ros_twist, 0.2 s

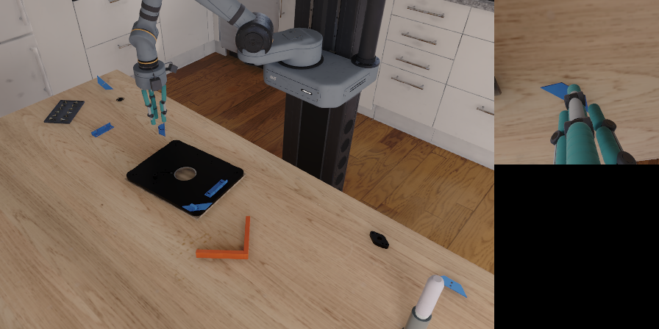R 405 -333 809, 0 0 -100, 62 -79 0, 27. Base. Camera 1124 755 1651, -56 -52 -64, -68 74 0

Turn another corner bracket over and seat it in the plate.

twist: {linear: {x: 0.001, y: 0.001, z: -0.053}, angular: {x: 0.00, y: 0.00, z: 0.00}}
gripper: {position: 0.024}
cmd_vel: {linear: {x: 0.000, y: 0.000}, angular: {z: 0.00}}
